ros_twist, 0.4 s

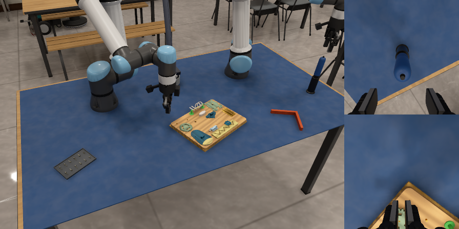R 375 -179 124, 0 1 -100, -84 54 0, 8. L 406 702 287, 0 -1 -100, -87 50 0, 58. Camera 1337 -579 925, -71 31 -63, 40 92 1

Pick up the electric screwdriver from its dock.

right_twist: {linear: {x: 0.060, y: -0.234, z: -0.006}, angular: {x: 0.00, y: 0.00, z: -0.30}}
right_gripper: {position: 0.009}
left_twist: {linear: {x: 0.000, y: 0.000, z: 0.000}, angular: {x: 0.00, y: 0.00, z: 0.00}}
left_gripper: {position: 0.058}
